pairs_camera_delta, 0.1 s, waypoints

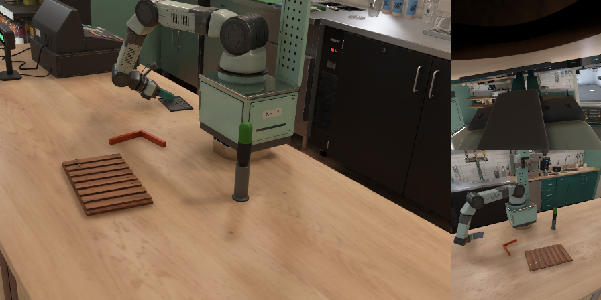R -220 -213 2168, 79 33 51, -37 -40 84, 10. Camera 736, 6 -91 -41

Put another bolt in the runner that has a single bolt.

position x=+0 y=+2 z=+1
